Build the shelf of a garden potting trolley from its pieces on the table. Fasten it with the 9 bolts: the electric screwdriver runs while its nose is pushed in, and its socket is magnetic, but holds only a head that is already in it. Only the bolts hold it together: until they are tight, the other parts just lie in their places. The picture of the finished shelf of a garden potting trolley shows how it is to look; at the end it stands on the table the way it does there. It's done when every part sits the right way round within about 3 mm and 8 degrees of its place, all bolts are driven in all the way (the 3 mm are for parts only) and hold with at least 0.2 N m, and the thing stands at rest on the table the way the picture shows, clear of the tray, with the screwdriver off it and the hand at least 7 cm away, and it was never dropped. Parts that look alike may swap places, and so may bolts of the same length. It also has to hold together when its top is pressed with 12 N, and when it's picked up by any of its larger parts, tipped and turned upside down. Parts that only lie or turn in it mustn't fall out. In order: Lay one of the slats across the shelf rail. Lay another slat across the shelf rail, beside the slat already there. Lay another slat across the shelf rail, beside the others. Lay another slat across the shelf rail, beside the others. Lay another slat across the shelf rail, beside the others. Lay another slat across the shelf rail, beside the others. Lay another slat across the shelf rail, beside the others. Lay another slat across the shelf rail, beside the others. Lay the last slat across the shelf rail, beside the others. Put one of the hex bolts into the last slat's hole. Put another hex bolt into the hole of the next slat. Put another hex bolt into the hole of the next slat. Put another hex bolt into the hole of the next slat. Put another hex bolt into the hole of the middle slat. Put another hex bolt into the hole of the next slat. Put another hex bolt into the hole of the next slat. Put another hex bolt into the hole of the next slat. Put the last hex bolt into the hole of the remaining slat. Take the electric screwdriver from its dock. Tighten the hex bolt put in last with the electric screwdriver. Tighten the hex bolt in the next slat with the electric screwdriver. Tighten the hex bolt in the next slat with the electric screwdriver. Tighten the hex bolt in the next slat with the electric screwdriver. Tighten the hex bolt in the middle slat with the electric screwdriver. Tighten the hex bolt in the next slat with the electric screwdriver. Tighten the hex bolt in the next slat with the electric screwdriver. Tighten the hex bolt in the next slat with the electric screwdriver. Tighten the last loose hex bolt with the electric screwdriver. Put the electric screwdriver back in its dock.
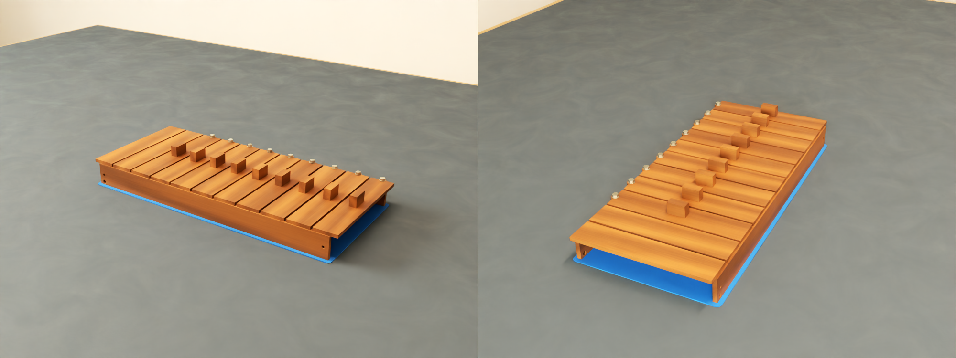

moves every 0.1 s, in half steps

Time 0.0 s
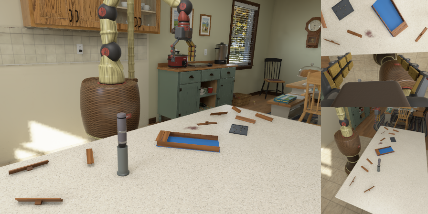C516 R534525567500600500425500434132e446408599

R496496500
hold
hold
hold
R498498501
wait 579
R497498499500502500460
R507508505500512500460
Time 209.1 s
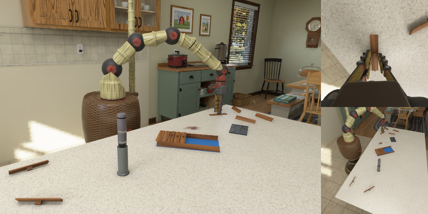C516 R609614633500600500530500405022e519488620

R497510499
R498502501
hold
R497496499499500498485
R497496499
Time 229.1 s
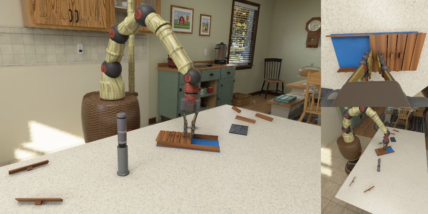C516 R541608509500600500401500517014e483466559

R497490499
R497476499
R483462493499502498500
R456454483499504498500
R427458469500508500514
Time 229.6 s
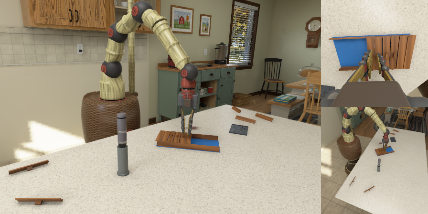C516 R535601507500600499402501519014e478463560

R408472461500510500500
R399486457501512502500
R396490454501514502500
R394492455501514502500
R390494457498514501500
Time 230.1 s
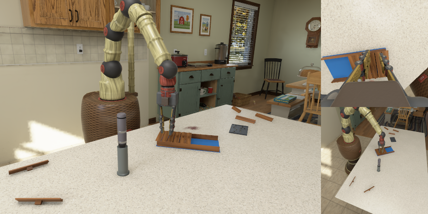C516 R510598496501600500405501530028e465457557

R390496457498514501500
R391496454499516503500
R393496453499516503500
R393498453499516503500
R394498455498516501500
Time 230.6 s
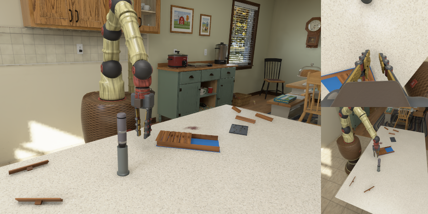C516 R483598484500600500410501543028e452455553

R394498455498516501500
R394498455499516503500
R394498455501516502500
R394498455501516502500
R394498455499516503500
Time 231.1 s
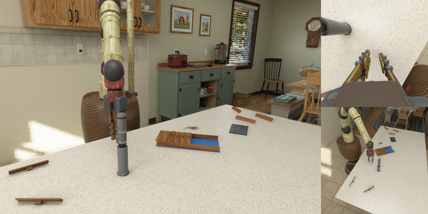C516 R456598472501600500417501555028e441456547

R396498454497514504500
R397498456499514503500
R395498457498514501500
R394496455498512501500
R395496457499512503500
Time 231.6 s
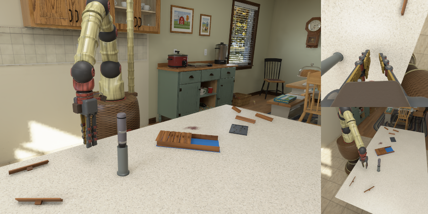C516 R429598461501600500424501564028e429459540

R397494456499512503500
R397496456499512503500
R395498457499510503500
R395498457498510501500
R394498455498508501500
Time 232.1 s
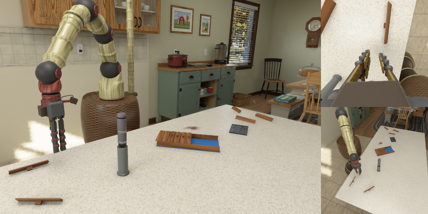C516 R406598450500600500430500571028e416465532

R395500457498508501500
R395502457499508503500
R403508459499508503500
R414516463
R432524471498504501500
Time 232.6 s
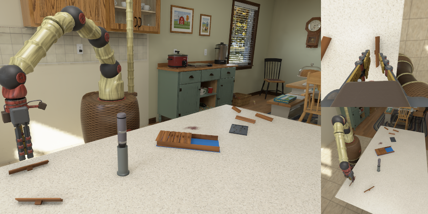C516 R378602438500600501434500575028e404475524

R449530477
R471528488
R486520496
R496508500
R499504503
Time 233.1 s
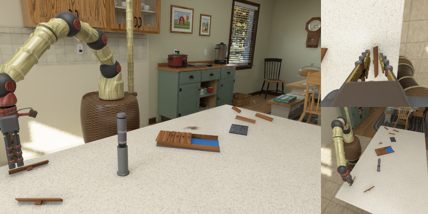C516 R372607435500600500435500576028e399482520

R502502504
R501502502
R501500502
R499500503
hold
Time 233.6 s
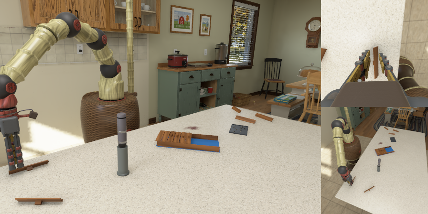C516 R372609435500600500435500576028e399483520

hold
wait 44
R501504506
R504516512
R505524513
R504524507498500501500
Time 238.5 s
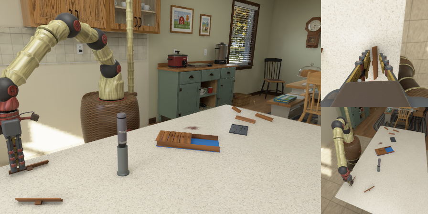C516 R373612437500600500435500576028e399484520

R501514502
R499506503
hold
R499496503500500500472
hold
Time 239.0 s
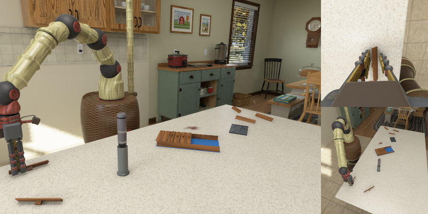C516 R373615437500600499435500576028e399485519

hold
hold
hold
hold
hold
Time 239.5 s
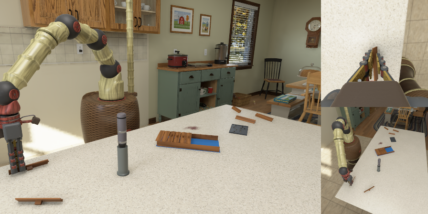C516 R373614436500600499435500576008e399485519

hold
hold
hold
R502496504498500501503
hold
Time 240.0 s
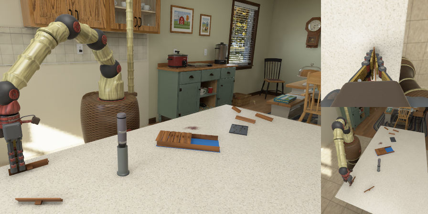C516 R373614436499600499435500576002e399485519

R500496504500500500505
R497498504
R492496507
R492496511500500500503
R493494513498500501510
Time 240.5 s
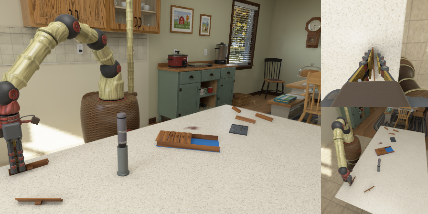C516 R372615437500600500435500576015e399484519

R494496510
R495500507500500500508
R495504507
R497504506500500500506
hold
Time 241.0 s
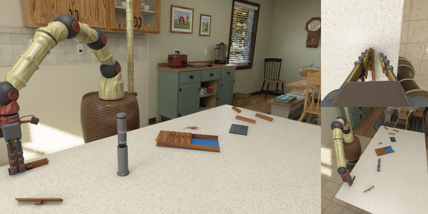C516 R370616439499600499435500576034e398484520

R501496506
R500496504
R499496503
R499490503
R499480503
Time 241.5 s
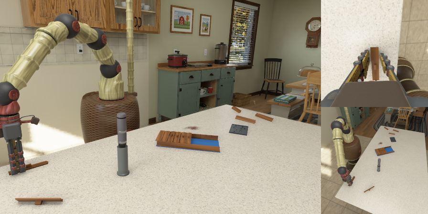C516 R370615439499600499435500576034e398484520

R508472511
R519472519500500500488
R527478524
R527488524
R519494519
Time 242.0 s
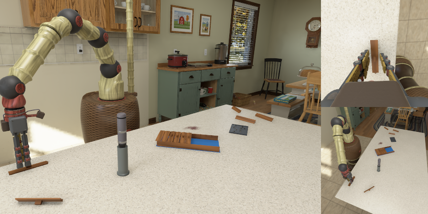C516 R374611443499600499435500576034e401478524

R512498514
R504496507
R504496507
hold
R503496505
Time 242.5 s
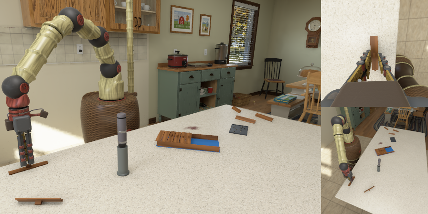C516 R377611445499600499435500576022e402477525

R502496504
R502496504
hold
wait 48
R502498504
R502504504
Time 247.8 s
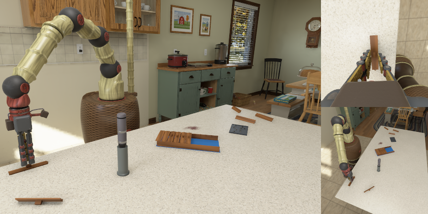C516 R377611445499600499435500576022e402477525

R503514505500498500500
R502518504
R502516504
R499506503
R500500504
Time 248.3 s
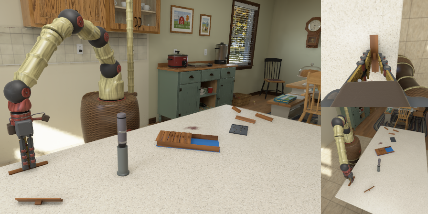C516 R377615445499600499434500575022e401479524

hold
R501496502500500500485
hold
hold
hold
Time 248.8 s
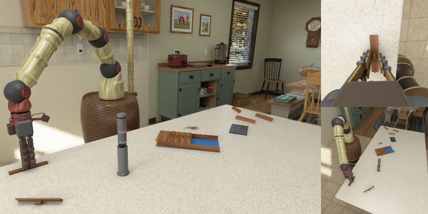C516 R377615445499600500434500575022e401479523

hold
hold
hold
R499496503500500500497
hold
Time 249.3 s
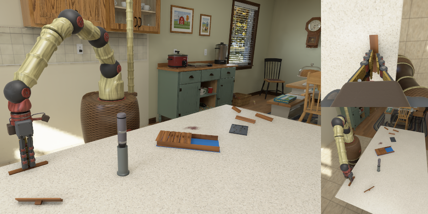C516 R377615445499600500434500575007e401479524

hold
hold
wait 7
R502490504
R501478502
R507458505
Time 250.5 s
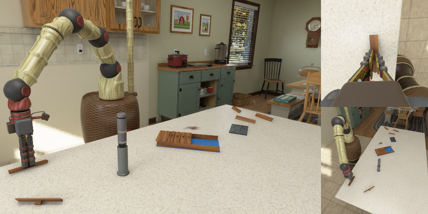C516 R377613445499600500434500575007e402478524

R516438509
R542432518
R573438529500496500500
R596458539500494500500
R606472540500492500500
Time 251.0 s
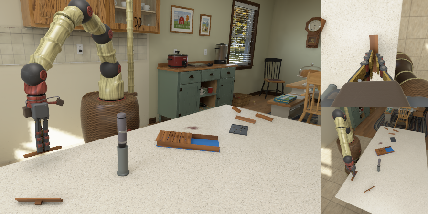C516 R393599452499600499432500574007e410467532

R607484542502492499500
R607490542502490499500
R606494540501488497500
R609496541501488497500
R609496541501488497500
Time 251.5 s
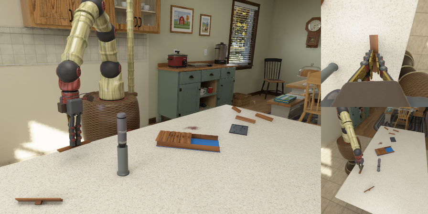C516 R421598462499600499426500567007e423460540

R609496541500486500500
R609498541500486500500
R610498543501486497500
R609498541501486497500
R607498542501486497500
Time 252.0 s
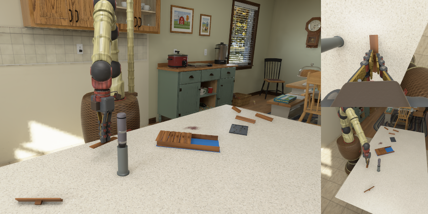C516 R448598472499600499418500557007e435456546

R606496540501484497500
R607496542501484497500
R609496541502484499500
R610498543500484500500
R610498540499484498500
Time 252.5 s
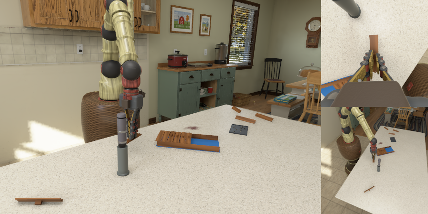C516 R473598481498600499411499547007e447455551

R609498541501484497500
R608496539501484497500
R610496539501486497500
R610498539501486497500
R608496539501486497500
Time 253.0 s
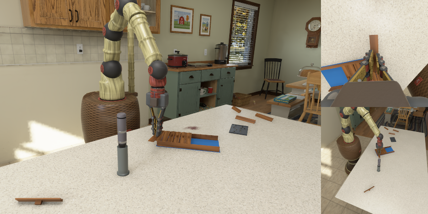C516 R504599492499600499406499533007e460456555

R608496539501486497500
R606496540501486497500
R606498540501486497500
R605502539501488497500
R601504536501490497500
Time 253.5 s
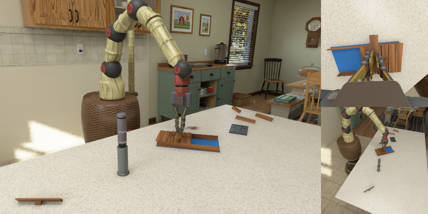C516 R531599502499600499402500522007e473460558

R592508532501490497500
R578512526501492497500
R559520520
R537520514499498498500
R517516507
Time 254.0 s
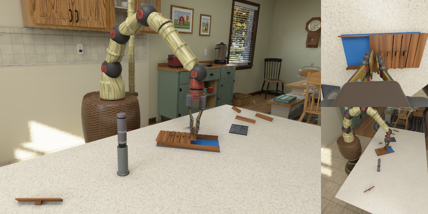C516 R547604508499600499402500517007e484466559

R503508501
R497506499
R497504499
R498502501
R498500501
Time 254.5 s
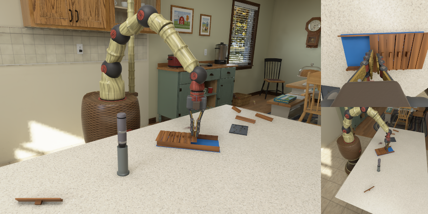C516 R548606508500600499402500517007e485468559

hold
hold
R497498499
hold
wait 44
R496500502
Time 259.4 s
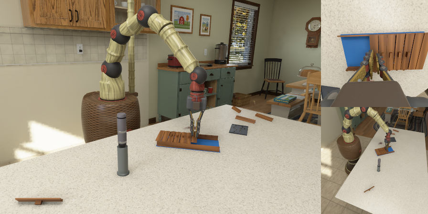C516 R548606508500600499402500517007e485468559

R498502501
R498506501
R498506501
R496506502
R498504501
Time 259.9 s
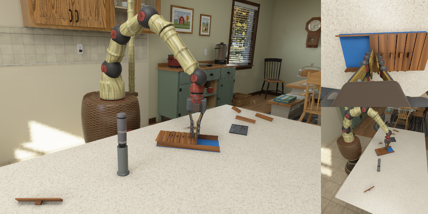C516 R548608508500600499402500517007e486469558

R497504499
R497502499
R497496499
hold
hold
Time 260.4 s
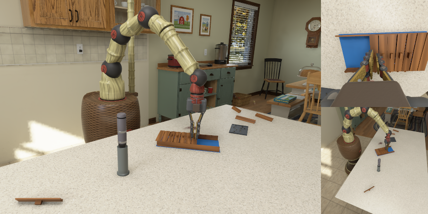C516 R548608508500600499402500517007e486469558

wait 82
R498496501500500500507
hold
hold
hold
hold
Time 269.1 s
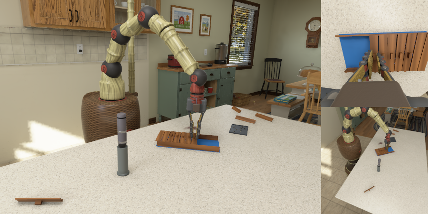C516 R548608508500600499402500517015e486469558

hold
hold
R496488500
R498474501
R498460501
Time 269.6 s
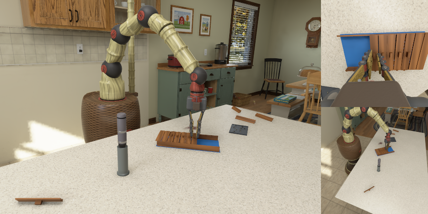C516 R548605508500600498402501517014e486468559

R498456501
R497460499
R497468499
R498478501
hold
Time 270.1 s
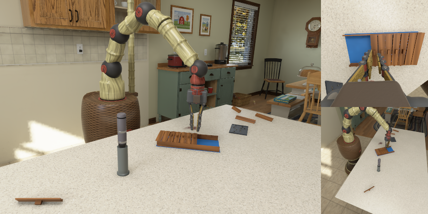C516 R548598508500600499402500517014e483464561

hold
hold
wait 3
B500497500
B499487499
B499473499
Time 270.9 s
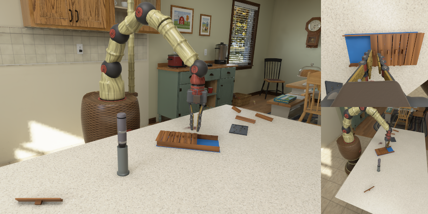C516 R547598507500600498402500517014e482464559

R491496496502500499500 B498463498
B499465498
B499477499
hold
hold
